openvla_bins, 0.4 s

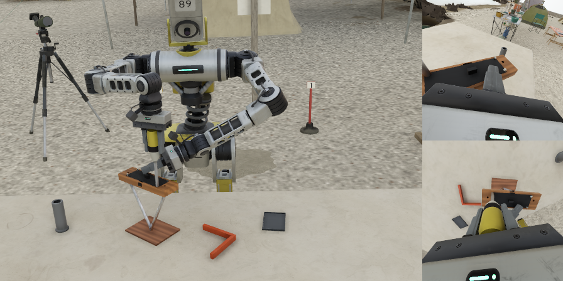R -177 25 1512, 4 93 37, -93 -11 36, 38. L -225 100 1651, -91 41 -10, -26 -34 90, 0. Base. Camera 922, -4 -93 -38

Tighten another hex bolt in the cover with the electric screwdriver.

128 128 128 128 128 128 64 128 128 128 128 128 128 0 128 128 128
